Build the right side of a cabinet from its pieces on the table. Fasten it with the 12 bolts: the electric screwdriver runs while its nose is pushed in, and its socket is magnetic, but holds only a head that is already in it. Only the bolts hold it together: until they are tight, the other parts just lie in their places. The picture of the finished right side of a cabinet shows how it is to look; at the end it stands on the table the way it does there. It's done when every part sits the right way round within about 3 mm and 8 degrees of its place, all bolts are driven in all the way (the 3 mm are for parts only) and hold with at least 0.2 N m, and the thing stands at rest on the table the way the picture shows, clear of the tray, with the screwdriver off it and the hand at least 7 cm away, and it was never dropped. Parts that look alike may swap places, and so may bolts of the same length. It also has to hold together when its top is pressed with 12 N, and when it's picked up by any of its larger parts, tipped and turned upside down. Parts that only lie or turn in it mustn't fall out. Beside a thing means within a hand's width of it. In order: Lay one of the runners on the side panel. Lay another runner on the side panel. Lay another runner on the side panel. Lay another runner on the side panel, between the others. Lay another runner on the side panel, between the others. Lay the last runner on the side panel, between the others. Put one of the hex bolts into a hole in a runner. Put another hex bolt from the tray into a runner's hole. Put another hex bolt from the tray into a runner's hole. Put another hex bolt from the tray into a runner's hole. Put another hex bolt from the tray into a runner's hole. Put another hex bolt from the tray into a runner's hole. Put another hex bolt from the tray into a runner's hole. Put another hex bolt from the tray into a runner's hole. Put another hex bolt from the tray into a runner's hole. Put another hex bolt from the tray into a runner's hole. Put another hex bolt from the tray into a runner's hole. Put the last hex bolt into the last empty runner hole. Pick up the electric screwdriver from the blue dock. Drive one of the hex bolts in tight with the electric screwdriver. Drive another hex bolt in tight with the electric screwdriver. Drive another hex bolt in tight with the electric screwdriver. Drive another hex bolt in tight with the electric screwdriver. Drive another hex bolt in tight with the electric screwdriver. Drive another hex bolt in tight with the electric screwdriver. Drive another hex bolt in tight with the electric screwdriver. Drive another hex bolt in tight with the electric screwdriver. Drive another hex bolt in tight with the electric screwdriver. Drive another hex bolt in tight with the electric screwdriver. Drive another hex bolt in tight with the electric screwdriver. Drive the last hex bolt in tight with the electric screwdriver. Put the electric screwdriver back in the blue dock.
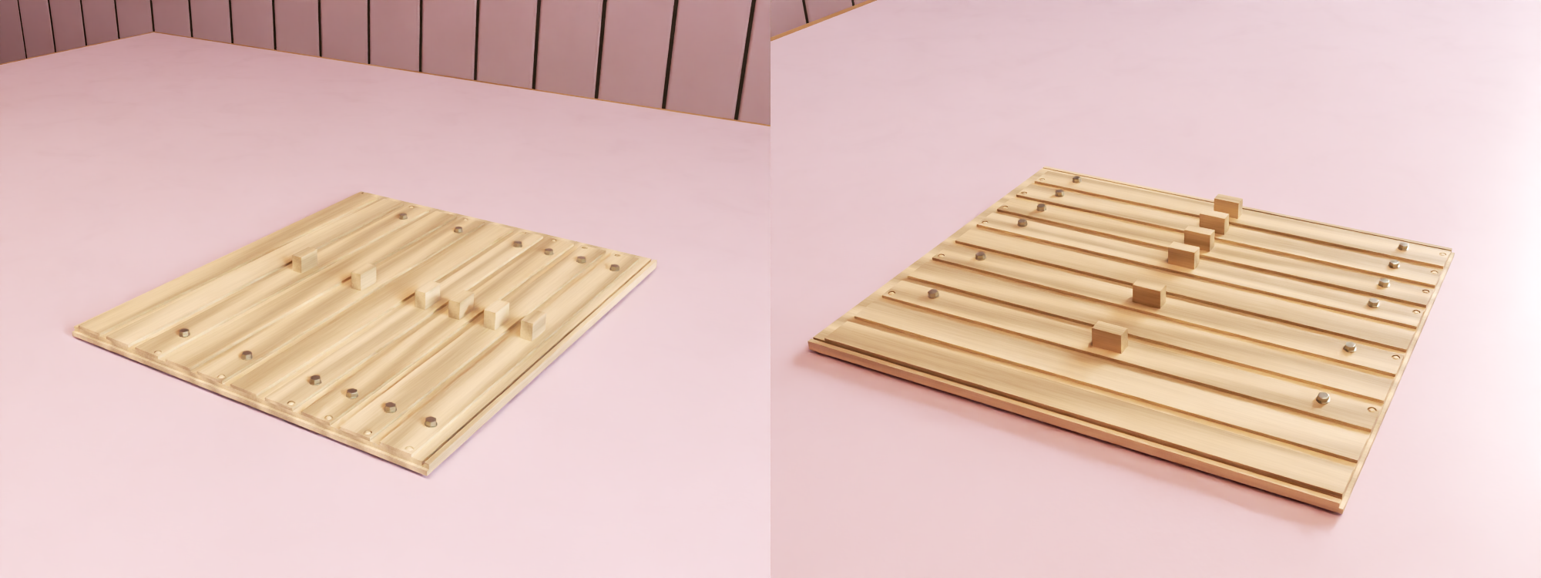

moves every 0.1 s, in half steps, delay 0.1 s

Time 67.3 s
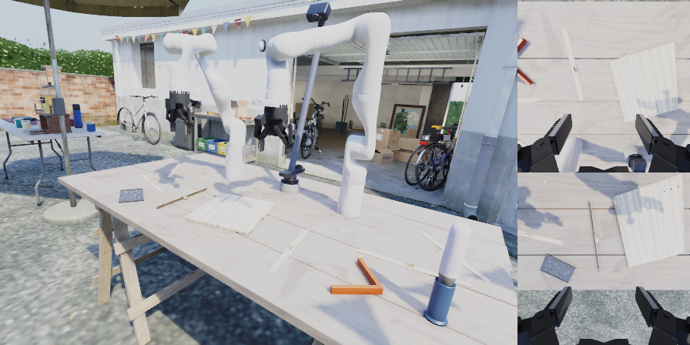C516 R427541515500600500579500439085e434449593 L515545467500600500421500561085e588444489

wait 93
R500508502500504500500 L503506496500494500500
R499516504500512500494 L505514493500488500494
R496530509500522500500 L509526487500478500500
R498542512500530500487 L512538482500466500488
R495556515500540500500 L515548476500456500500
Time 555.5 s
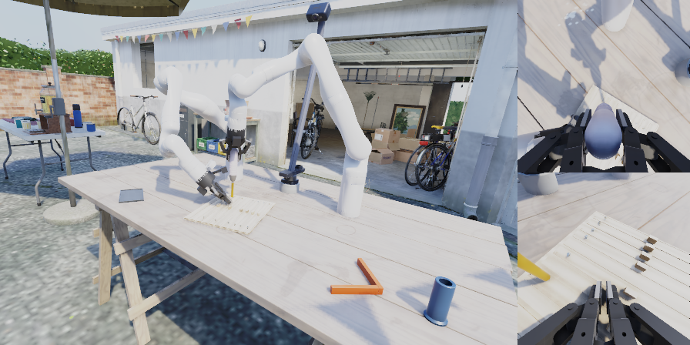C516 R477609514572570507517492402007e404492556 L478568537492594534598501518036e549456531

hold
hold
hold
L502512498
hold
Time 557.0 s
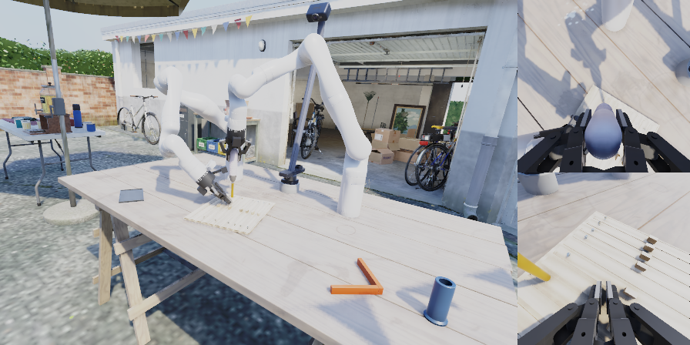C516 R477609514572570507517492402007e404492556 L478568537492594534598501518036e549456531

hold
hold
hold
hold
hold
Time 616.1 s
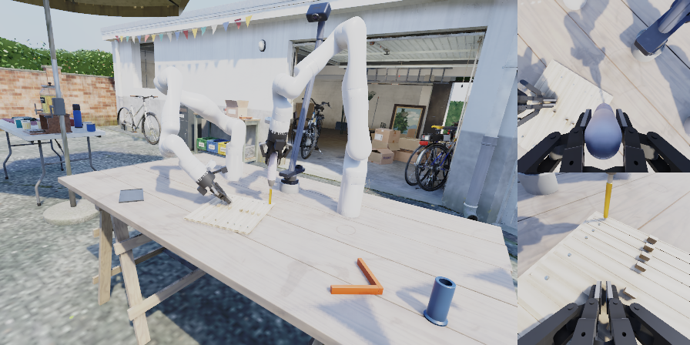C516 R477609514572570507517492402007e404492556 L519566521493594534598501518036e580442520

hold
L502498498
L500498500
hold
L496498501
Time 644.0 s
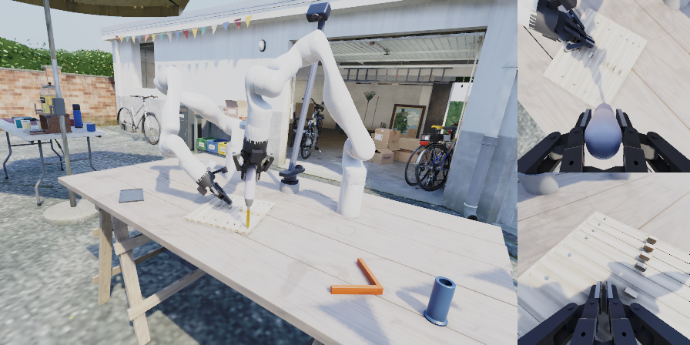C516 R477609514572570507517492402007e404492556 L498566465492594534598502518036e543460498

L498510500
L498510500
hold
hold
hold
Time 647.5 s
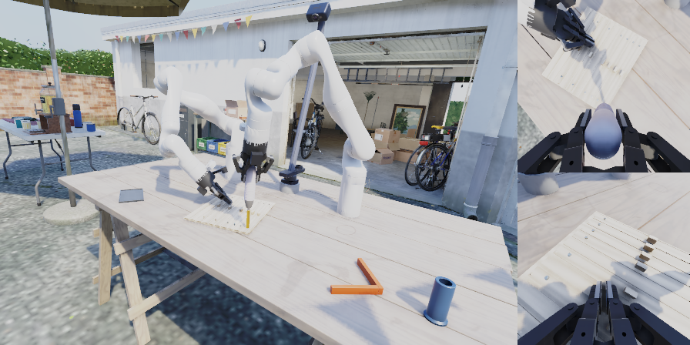C516 R477609514572570507517492402007e404492556 L498568465492594534598502518036e543461497

L500510500
L500510500
hold
L500510500
hold
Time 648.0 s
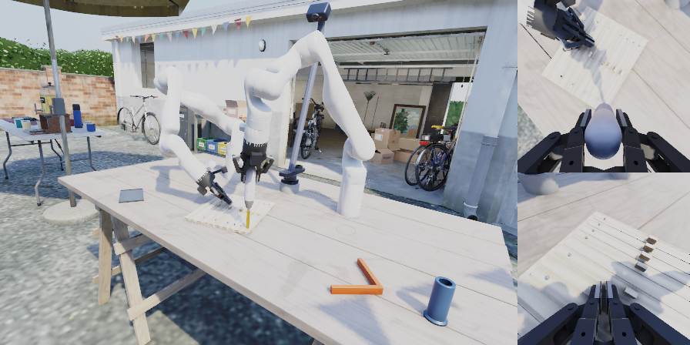C516 R477609514572570507517492402007e404492556 L498568465492594534598502518036e542461497

L500510500
hold
hold
L500510500
hold
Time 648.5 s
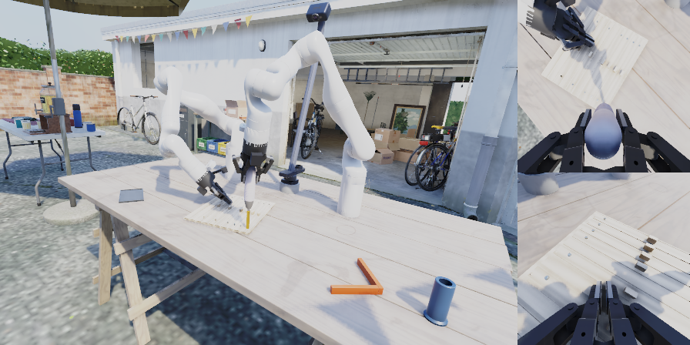C516 R477609514572570507517492402007e404492556 L498568465492594534598502518036e542461497

hold
L500510500
hold
L500510500
hold
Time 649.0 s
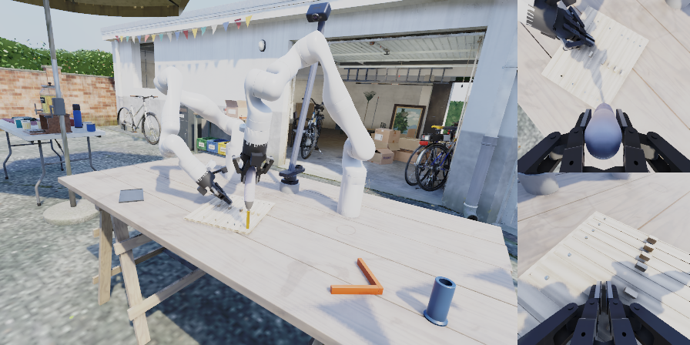C516 R477609514572570507517492402007e404492556 L498568465492594534598501519036e542461497

hold
hold
L500512500
hold
hold
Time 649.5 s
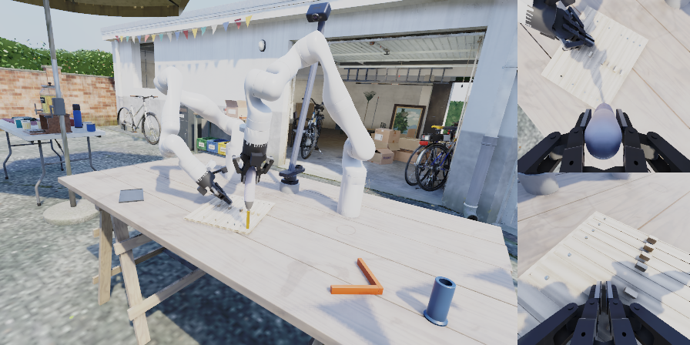C516 R477609514572570507517492402006e404492556 L498568465492594534598501518036e542461497

hold
L500512500
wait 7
L500506500
L500500500
L500488500
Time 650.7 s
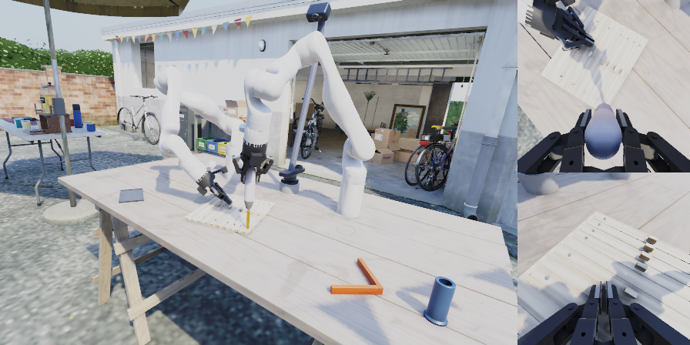C516 R477609514572570507517492402007e404492556 L498568465492594534598501518036e542461497

L500482500
L493478503
L482474507e496502511
L473490513
L471502515
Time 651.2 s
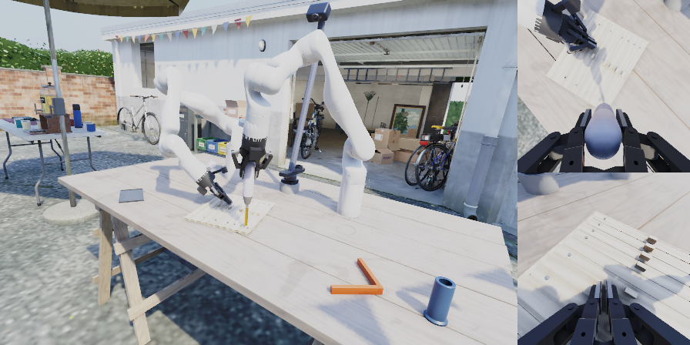C516 R477609514572570507517492402006e404492556 L496564466492594534598502518036e543460499

L480504510
L491506504
L498506500
L500506500
L498502498
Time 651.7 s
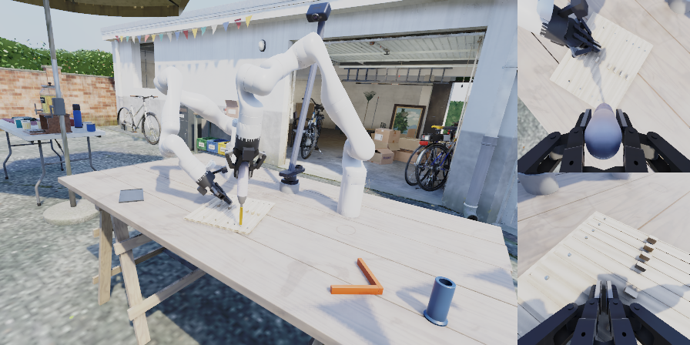C516 R477609514572570507517492402006e404492556 L492566468492594534598502518036e540462500

L498498498
L501498496
hold
L502498498
L502498500
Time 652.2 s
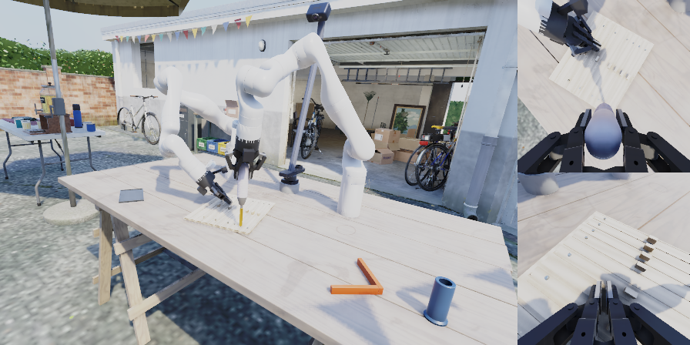C516 R477609514572570507517492402006e404492556 L492566467492594534598502518036e540462499

hold
L502496502
L500498502
L498498502
L498498498
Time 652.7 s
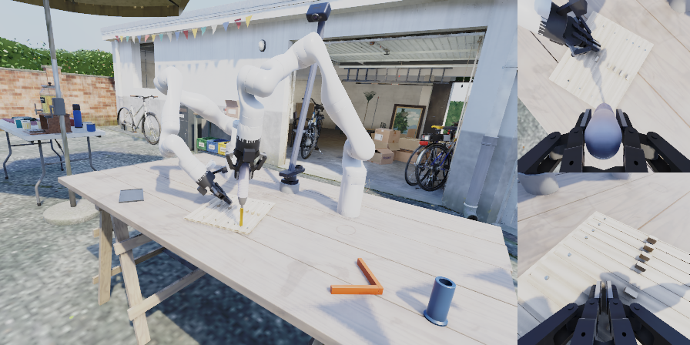C516 R477609514572570507517492402007e404492556 L492566468492594534598502518036e541462500

hold
hold
L500500500
hold
L500500500
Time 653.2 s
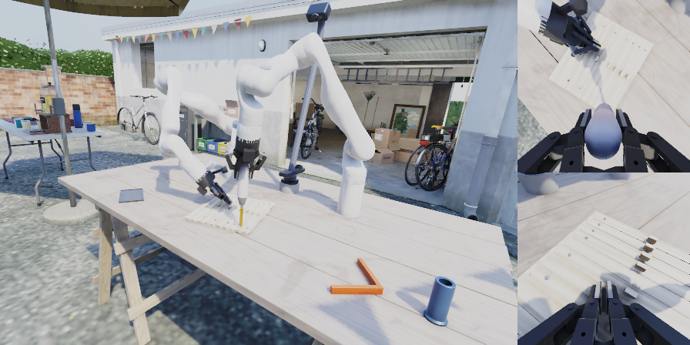C516 R477609514572570507517492402006e404492556 L492566467492594534598502518036e540462499

hold
L500500500
hold
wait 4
L500502498
L500506498
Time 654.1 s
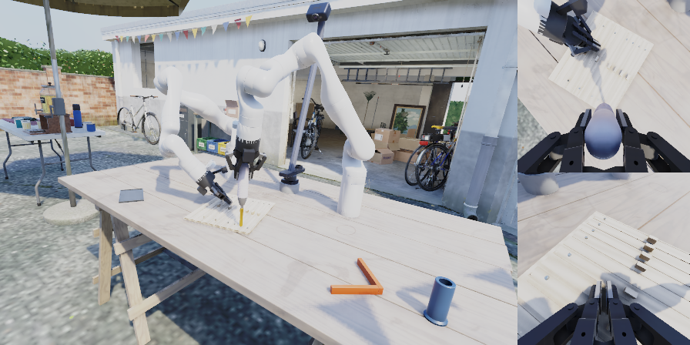C516 R477609514572570507517492402007e404492556 L492566467492594534598502518036e540462499

L500508498
L500510500
L500512500
L500512500
L500512500
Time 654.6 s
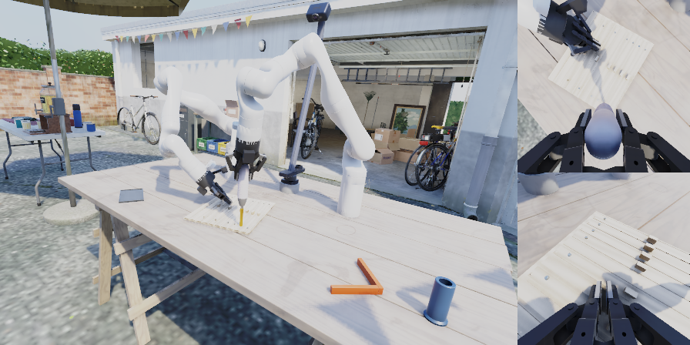C516 R477609514572570507517492402007e404492556 L492567467492594534598502518036e540463499

hold
hold
hold
hold
L498510500
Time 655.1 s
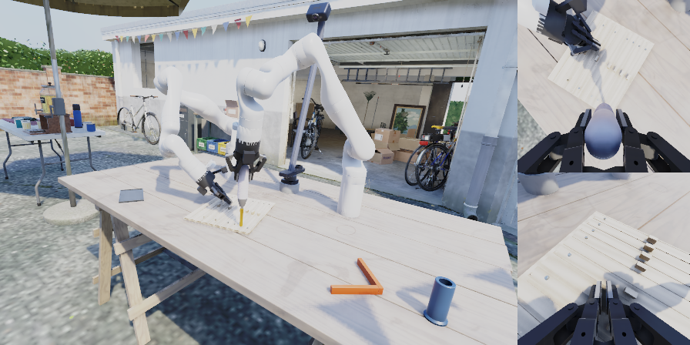C516 R477609514572570507517492402007e404492556 L492568467492594534598502518036e540463499

L500512500
hold
hold
L500512500
hold
